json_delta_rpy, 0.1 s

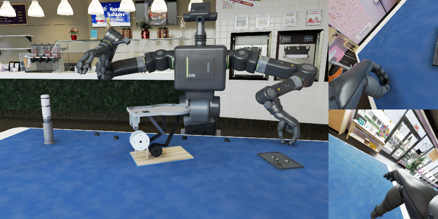R 490 -432 312, 24 -9 -97, 90 -35 26, 96, tips 15 -12 123, 21 106 124, 4 106 125, -13 107 122, -28 104 102. L 365 405 16, 0 0 -100, -29 -96 0, 14, tips 15 -30 124, 23 -59 125, 6 -58 126, -10 -42 57, -21 -41 52. Base. Camera 1548 63 381, -97 -17 -20, -18 98 -1

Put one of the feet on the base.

{"left": {"position": {"x": 0.3, "y": -0.3, "z": 0.7}, "grip": 0.00}}
